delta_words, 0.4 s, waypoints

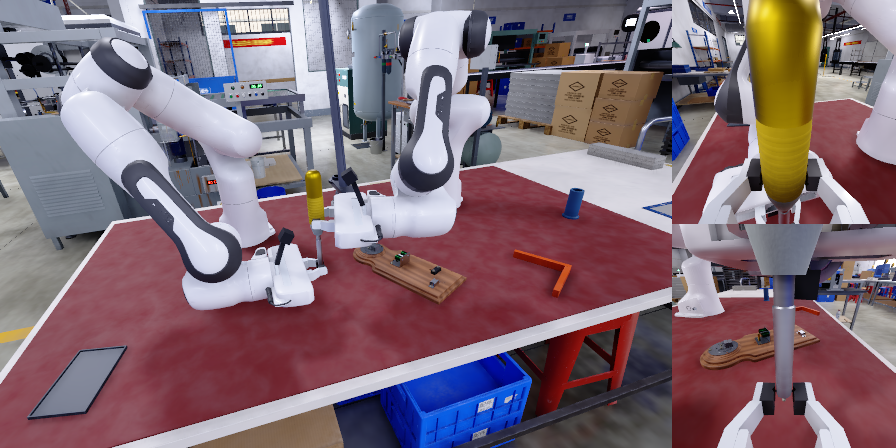R -61 424 648, 96 0 27, 27 0 -96, 15. L -55 304 648, -100 -4 -2, -2 0 100, 33. Camera 519, -2 44 90, 100 6 0

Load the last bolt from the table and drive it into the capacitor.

R right 0 tipaway 0 L right 1 up 4 tipaway 0 close 33
